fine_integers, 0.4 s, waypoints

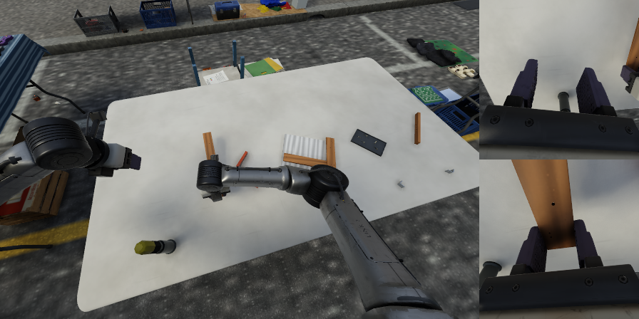R 400 85 80, 2 1 -100, 24 -97 0, 37. L 432 329 264, 27 0 -96, 0 -100 0, 52. Base. Head 0 62. Camera 224 0 676, 47 0 -88, 0 -100 0
40001,8474,7959,-31158,-3781,-349,3749,43190,32923,26406,-31086,-31,-4211,5195,0,0,0,17,10812

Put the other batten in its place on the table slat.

43546,-5171,13864,-31326,-2575,-1585,2754,43206,32897,26406,-31082,-32,-4208,5196,4,7,1,25,10814
